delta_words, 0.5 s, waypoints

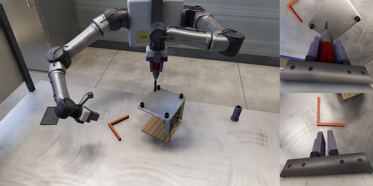R -231 808 787, 63 68 37, 64 -20 -74, 10. L 73 575 875, 0 100 -1, 100 0 -5, 34. Base. Camera 960, 0 64 77, 100 1 0

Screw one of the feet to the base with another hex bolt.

R left 102 down 29 away 39 tipnear 14 ccw 11 tipleft 10 open 1 L right 52 down 12 away 71 tipaway 0 close 34
